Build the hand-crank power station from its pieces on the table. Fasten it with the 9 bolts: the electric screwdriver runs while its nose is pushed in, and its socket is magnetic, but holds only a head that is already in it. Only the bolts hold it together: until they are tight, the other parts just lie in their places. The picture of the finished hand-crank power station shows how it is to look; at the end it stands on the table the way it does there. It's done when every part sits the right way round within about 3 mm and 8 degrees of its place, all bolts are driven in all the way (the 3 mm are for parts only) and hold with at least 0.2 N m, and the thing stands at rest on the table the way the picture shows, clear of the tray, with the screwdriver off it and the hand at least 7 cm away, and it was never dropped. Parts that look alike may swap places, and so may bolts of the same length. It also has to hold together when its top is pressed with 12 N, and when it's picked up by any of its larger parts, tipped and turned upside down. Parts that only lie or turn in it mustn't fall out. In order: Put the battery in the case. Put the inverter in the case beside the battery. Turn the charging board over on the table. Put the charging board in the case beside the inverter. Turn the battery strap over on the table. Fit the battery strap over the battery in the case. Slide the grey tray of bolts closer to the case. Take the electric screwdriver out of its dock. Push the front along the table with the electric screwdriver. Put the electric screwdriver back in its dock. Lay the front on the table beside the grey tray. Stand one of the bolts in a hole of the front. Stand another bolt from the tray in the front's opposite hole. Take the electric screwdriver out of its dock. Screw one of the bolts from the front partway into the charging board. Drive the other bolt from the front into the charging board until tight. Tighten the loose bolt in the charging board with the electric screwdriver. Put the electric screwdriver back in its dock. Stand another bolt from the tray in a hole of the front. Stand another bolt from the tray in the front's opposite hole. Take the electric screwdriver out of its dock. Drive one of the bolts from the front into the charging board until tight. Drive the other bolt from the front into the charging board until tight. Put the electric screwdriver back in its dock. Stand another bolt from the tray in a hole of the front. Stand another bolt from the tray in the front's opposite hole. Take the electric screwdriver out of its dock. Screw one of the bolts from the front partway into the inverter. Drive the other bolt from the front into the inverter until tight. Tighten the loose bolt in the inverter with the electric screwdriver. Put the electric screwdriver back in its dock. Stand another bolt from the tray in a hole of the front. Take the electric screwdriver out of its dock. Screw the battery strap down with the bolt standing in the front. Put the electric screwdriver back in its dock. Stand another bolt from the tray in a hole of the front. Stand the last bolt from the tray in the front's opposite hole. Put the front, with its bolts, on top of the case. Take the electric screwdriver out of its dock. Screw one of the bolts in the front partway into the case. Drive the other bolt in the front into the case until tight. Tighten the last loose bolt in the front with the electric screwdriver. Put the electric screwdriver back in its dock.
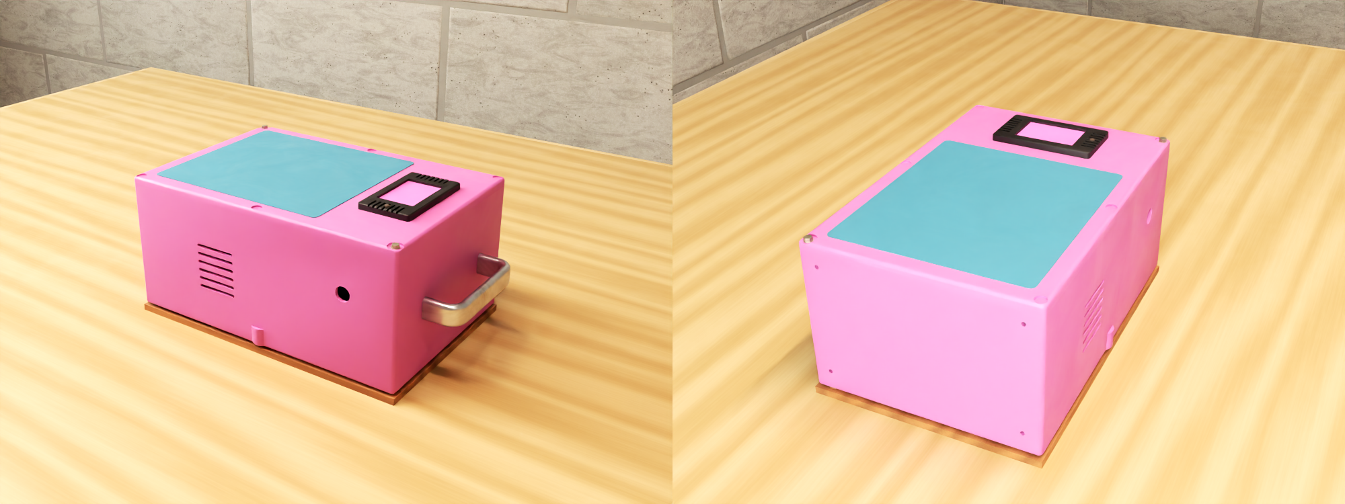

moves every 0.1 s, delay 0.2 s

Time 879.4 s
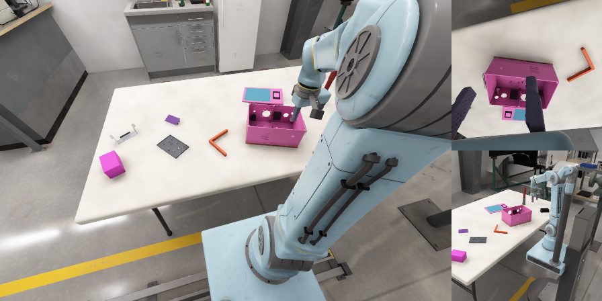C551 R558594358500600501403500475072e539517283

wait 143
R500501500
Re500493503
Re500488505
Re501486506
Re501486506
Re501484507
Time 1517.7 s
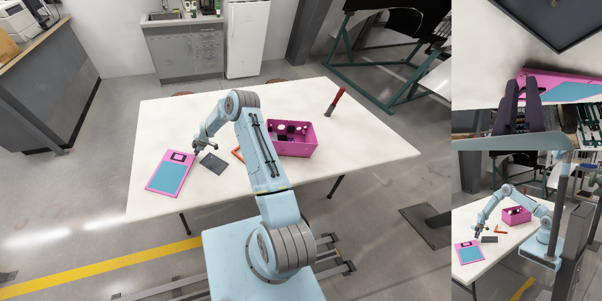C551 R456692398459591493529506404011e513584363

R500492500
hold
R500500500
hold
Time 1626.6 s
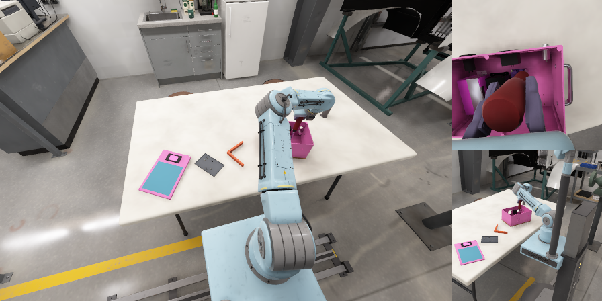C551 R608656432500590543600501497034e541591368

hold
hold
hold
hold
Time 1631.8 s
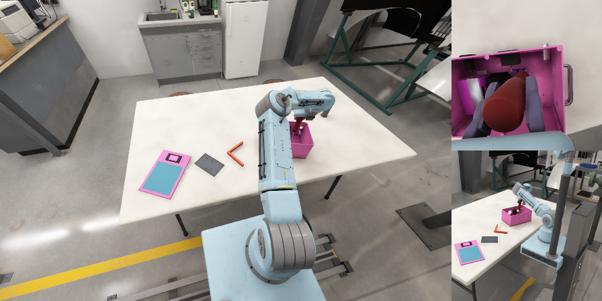C551 R608656432500590543600501497034e541591368

hold
hold
hold
hold
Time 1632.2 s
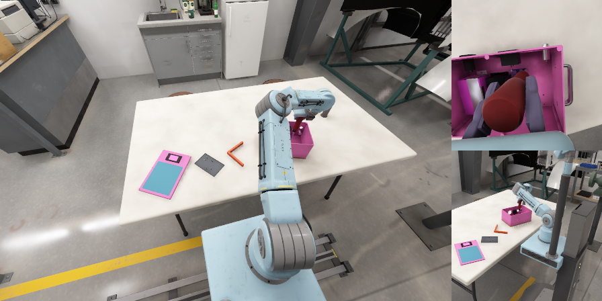C551 R608656432500590543600501497034e541591368

hold
hold
hold
hold
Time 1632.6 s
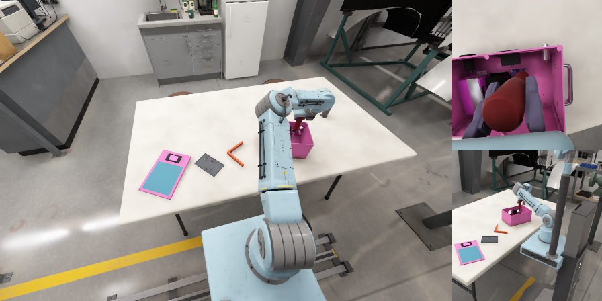C551 R608656432500590543600501497034e541591368

hold
hold
hold
R499504501
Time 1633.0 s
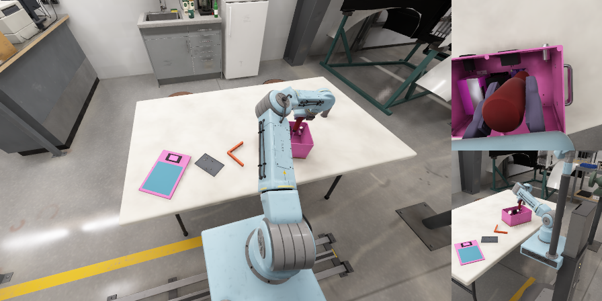C551 R608656432500590543600501497034e541591368

R499503501
R499501501
R499501501
R499500501
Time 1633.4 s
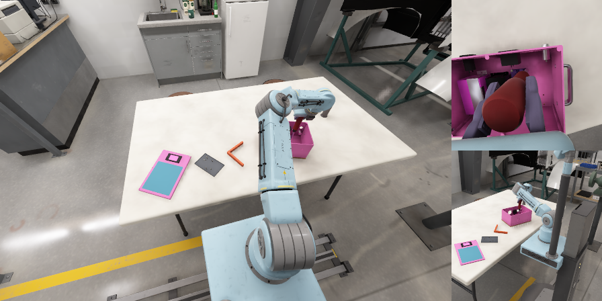C551 R608656432500590543600501497034e541590368

hold
R499501500
hold
hold
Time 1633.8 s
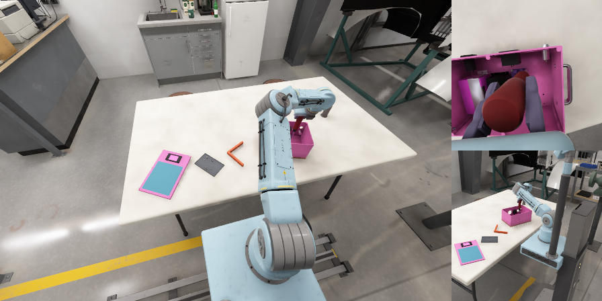C551 R608655432500590543600501497034e541590368

hold
hold
hold
hold
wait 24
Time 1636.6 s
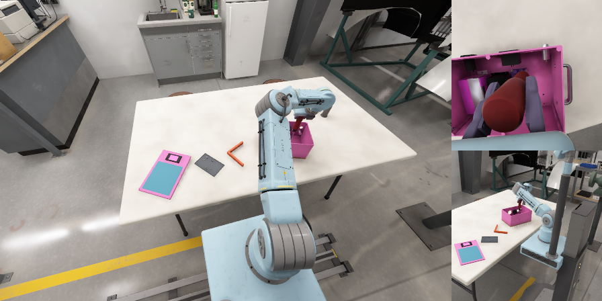C551 R608655432500590543600501497034e541590368

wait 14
R500501500
R500500499
R500499498
hold
R500498500
R500497500
